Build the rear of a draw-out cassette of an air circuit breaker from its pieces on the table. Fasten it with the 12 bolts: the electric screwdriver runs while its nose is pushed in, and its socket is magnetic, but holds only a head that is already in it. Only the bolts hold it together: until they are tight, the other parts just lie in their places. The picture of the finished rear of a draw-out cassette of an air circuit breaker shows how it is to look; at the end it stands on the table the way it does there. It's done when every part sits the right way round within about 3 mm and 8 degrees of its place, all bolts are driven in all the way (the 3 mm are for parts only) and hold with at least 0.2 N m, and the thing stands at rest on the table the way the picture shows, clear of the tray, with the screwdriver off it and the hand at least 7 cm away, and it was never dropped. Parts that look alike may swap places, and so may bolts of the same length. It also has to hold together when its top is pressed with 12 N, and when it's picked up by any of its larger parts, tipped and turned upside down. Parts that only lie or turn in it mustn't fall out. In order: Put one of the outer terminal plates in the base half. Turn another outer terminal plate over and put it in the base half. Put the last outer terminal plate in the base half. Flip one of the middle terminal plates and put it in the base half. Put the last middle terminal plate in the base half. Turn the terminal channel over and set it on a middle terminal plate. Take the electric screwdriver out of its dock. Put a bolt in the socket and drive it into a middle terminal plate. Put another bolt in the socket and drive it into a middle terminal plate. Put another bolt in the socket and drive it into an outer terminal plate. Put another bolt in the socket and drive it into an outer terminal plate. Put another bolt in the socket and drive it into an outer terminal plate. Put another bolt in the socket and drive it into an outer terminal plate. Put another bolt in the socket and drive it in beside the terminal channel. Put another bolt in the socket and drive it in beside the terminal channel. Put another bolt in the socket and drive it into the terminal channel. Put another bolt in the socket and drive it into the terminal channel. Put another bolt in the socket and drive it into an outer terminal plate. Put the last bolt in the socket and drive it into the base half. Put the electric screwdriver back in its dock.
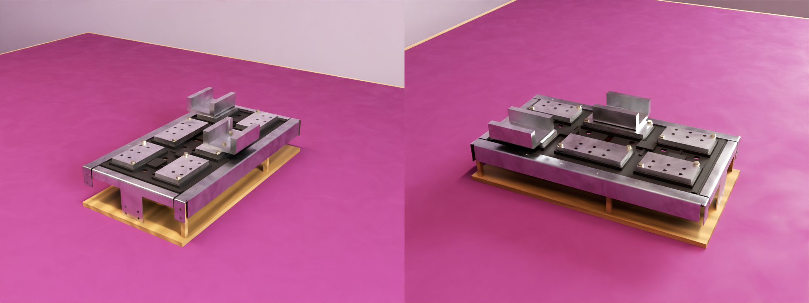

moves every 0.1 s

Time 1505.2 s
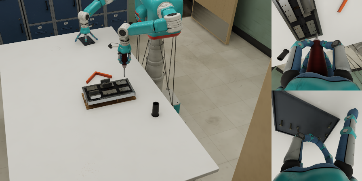C538 R399801809500600499515499401000t500495611i588500616m500504611r416500618e441731867 L483754656498600501428498569026t500521622i520500622m500481622r481500622e552680640

Li461494467m502540467r537494471
Rt500503498m500496497 Li461494468m502540468r537494472
Li461494468m502540468r537494472
Ri499500500 Li461494467m502540467r537494471
Rr499500500 Li461494467m502540467r537494471
Ri498500501r499500499 Li461494468m502540468r537494472
Ri497500502 Li461494468m502540468r537494472
Li461494467m501540467r537494471
Rr499500499 Li461494467m501540467r537494471
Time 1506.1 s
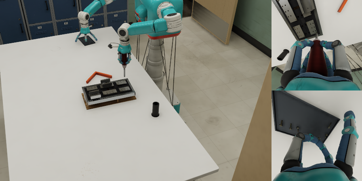C538 R399801809500600499515499401000t500495611i583500618m500504611r418500618e441731867 L483754656498600501428498569026t500521622i520500622m500481622r481500622e552680640

Li461494468m501540468r537494472
Li461494468m501540468r537494472
R502497499499498500500i501500499r499500500 L501494501i461494467m501540467r537494471
R503496498499496500500 L501491501i461494467m501540467r537494471
R504494498498493501500 L501487503501501500500i461494468m501540468r537494472
R506492496497489501500 L500484507502501500500i461494468m501540468r537494472
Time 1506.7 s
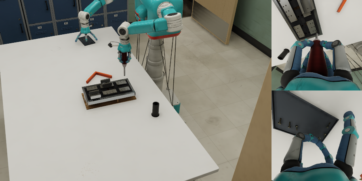C538 R400800809500600497521497402000t500495611i584500618m500504611r416500618e441730868 L483751657498600502428498570026t500521622i520500622m500481622r481500622e553680640

R508490494496486501500 L498483515504502501500i461494467m501540467r537494471
R508489494496483502500 L495485524508504502500i461494467m501540467r537494471
R509488493496482502500 L493490533511506503500i461494467m501540467r537494471
R510488492496482501500 L491494540514507503500i461494468m501540468r537494472
R509488492496482501500 L490497543515507504500i461494468m501540468r537494472
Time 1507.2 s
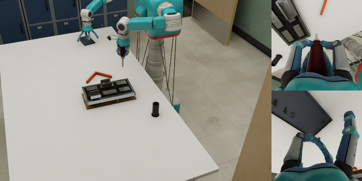C538 R404795804499599490550491414000t500495611i584500617m500504611r416500618e441728871 L480746672496598518435483574026t500521622i520500622m500481622r481500622e550680640

R509488492495482502500 L488498543515507504500i461494467m501540467r537494471e485503500
R509489492495482503500 L488497543515507505500i461494467m501540467r537494471
R509490493496482503500 L489496544515506505500i461494467m501540467r537494471
R509490493496482503500 L490497544515506506500i461494468m501540468r537494472
R510491493496483503500 L489498543515506506500i461494468m501540468r537494472
